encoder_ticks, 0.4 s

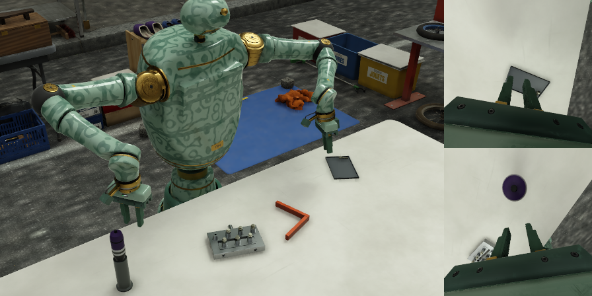R joints 36 106 -44 119 119 -83 -74, 327 -489 194, 0 0 -100, -90 -44 -1, 32. L joints 78 68 -88 123 91 -91 143, 422 311 120, 18 4 -98, -83 54 -13, 21. Torso joints 312. Base. Camera 1303 -1057 1132, -62 58 -54, 69 72 -1
2456,3249,1546,3396,3401,1108,1205,32,2933,2826,1045,3451,3086,1011,3671,21,312,0,0,2048

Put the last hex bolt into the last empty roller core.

2453,3243,1544,3394,3394,1109,1206,32,2886,2910,1000,3440,2922,1028,3579,21,315,0,0,2048
